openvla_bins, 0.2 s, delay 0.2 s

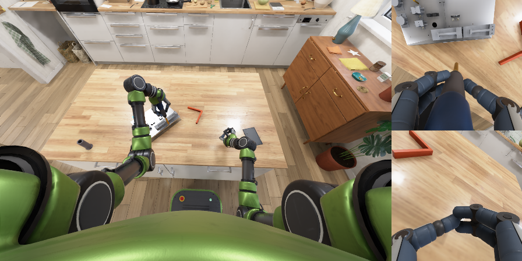R 212 5 913, -3 -49 87, 79 -54 -28, 0, tips 0 -4 128, 12 4 130, -12 4 130. L -196 -114 790, 9 57 81, 83 -50 25, 19, tips 0 16 144, 12 -18 146, -12 -20 147. Base. Camera 876, 0 -50 -87

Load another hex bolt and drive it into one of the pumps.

96 123 130 156 121 94 0 128 128 128 128 128 128 128 128 128 162 127 129 123 143 135 8 128 128 128 128 128 128 128 128 128 128 128 128
